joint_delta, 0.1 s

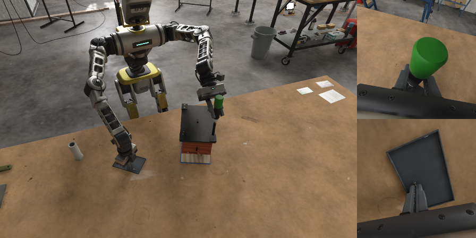R joints 81 25 -118 37 -69 64 154, 585 -306 15, 0 0 -100, -58 82 0, 2. L joints 107 10 -113 50 -96 41 41, 743 76 337, 78 -14 -61, -17 -98 0, 29. Torso joints 403. Base. Camera 1238 -380 960, -62 34 -71, 48 88 0

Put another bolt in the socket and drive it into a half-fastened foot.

R500499500498500501499502 L499500499500499498502471 B500500500
